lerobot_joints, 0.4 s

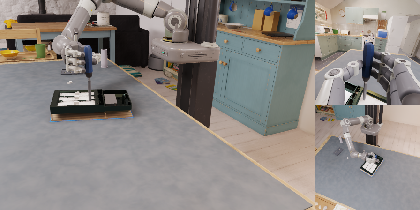R joints 31 66 49 95 31 72 -67, 591 312 218, -15 99 -3, 99 15 2, 21, tips 0 -24 175, 30 22 178, 0 21 178, -30 20 178. Torso joints 705. Base. Camera 809 1403 490, -40 -84 -37, -91 41 5
{"j1.pos": 30.9, "j2.pos": 66.2, "j3.pos": 48.8, "j4.pos": 95.4, "j5.pos": 31.0, "j6.pos": 72.2, "j7.pos": -67.0, "grip.pos": 14, "thumb_x.pos": 0.0, "thumb_y.pos": -23.5, "thumb_z.pos": 175.2, "index_x.pos": 30.3, "index_y.pos": 21.6, "index_z.pos": 177.6, "middle_x.pos": 0.0, "middle_y.pos": 20.9, "middle_z.pos": 177.5, "ring_x.pos": -30.3, "ring_y.pos": 20.0, "ring_z.pos": 177.6, "t1.pos": 704.6, "forward.pos": 0.0, "left.pos": 0.0, "turn_left.pos": 0.0}

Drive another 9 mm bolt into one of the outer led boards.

{"j1.pos": 30.8, "j2.pos": 66.7, "j3.pos": 48.6, "j4.pos": 95.2, "j5.pos": 30.9, "j6.pos": 72.1, "j7.pos": -67.2, "grip.pos": 4, "thumb_x.pos": 0.0, "thumb_y.pos": -4.7, "thumb_z.pos": 167.3, "index_x.pos": 30.3, "index_y.pos": 11.8, "index_z.pos": 174.7, "middle_x.pos": 0.0, "middle_y.pos": 12.3, "middle_z.pos": 174.4, "ring_x.pos": -30.3, "ring_y.pos": 9.3, "ring_z.pos": 173.8, "t1.pos": 704.6, "forward.pos": 0.0, "left.pos": 0.0, "turn_left.pos": 0.0}
